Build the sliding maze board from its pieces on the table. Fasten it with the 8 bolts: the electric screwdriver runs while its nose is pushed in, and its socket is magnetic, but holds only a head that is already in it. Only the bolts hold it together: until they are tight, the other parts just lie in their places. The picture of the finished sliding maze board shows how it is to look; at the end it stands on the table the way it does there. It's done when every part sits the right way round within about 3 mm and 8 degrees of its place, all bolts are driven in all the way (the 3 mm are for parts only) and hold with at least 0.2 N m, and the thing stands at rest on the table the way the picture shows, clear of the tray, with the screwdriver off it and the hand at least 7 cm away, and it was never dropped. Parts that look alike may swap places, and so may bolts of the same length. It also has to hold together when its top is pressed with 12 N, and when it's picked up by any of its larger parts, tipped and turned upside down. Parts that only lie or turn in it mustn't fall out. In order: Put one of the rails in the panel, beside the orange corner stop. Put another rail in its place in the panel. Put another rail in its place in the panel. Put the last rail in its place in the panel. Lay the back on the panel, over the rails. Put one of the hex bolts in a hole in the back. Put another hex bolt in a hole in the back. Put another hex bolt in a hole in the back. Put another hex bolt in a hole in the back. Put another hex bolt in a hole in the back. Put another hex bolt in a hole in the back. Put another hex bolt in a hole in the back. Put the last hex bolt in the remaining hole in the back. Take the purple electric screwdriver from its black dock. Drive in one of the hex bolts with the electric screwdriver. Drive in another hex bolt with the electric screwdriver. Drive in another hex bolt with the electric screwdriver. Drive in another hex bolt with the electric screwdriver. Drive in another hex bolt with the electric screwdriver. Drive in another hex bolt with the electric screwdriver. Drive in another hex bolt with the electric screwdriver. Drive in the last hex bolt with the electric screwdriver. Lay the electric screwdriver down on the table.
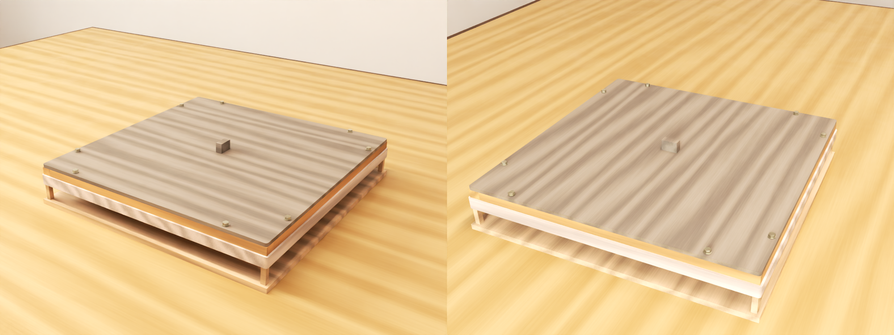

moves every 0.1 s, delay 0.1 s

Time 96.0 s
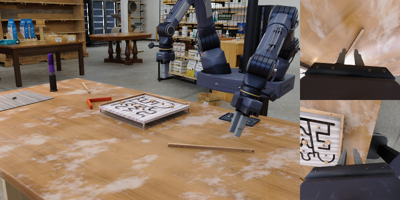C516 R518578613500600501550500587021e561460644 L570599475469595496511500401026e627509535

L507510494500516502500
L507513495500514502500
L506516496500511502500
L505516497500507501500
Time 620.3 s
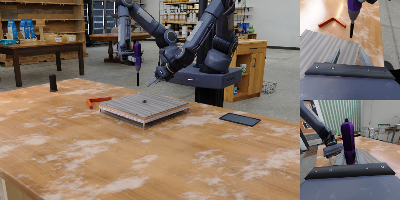C516 R485555612539502408408501461031e462484702 L500584606434563540552500586064e582482595

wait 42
R501500501
R502509500
R503518500
R502516500
R502508500
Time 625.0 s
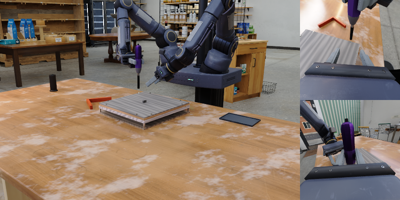C516 R486560612539502408408501461031e459489699 L500584606434563540551500586064e582482595

R502504501
R502502501
hold
hold
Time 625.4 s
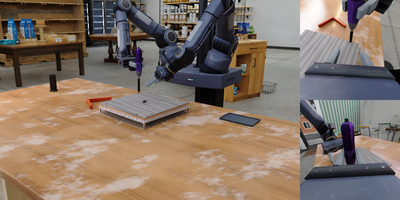C516 R486562612539502408408500461031e458490698 L500584606434563540551500586064e582482595

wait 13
R501501501
R501502501
hold
hold
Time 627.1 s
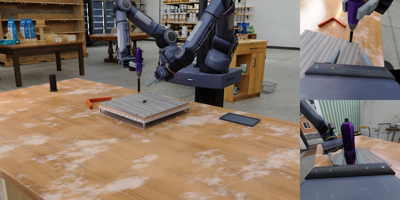C516 R486562612539502408408500461031e458490698 L500584606434563540551500586064e582482595

R500502501
hold
R500502500
R501502500
hold
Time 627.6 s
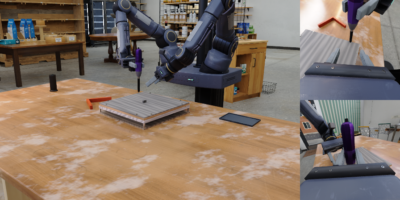C516 R486562612539502408408500461031e458490698 L500584606434563540551500586064e582482595

hold
R502502500
R502502501
hold
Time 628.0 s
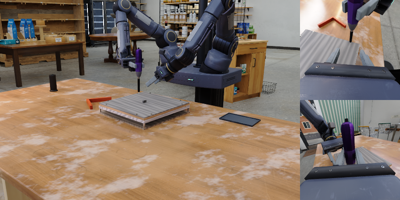C516 R486563612539502408408500461031e458490698 L500584606434563540552500586064e582482595

R501501501
hold
R501502501
hold
R501502500
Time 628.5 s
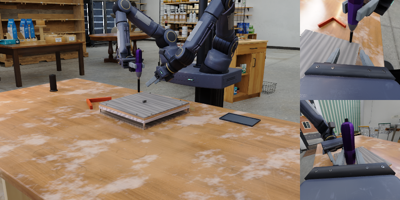C516 R486563612539502408408500461031e458491698 L500584606434563540551500586064e582482595

hold
hold
hold
R501502501
